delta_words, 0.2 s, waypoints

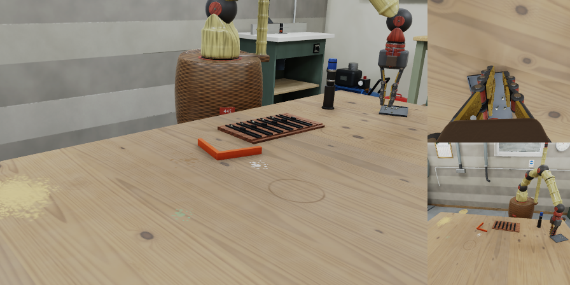R 632 334 1501, -1 100 0, -87 -1 50, 15. Base. Camera 389, 0 32 95, 100 -2 0

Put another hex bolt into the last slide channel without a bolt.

R right 27 down 6 away 17 cw 10 tipright 1
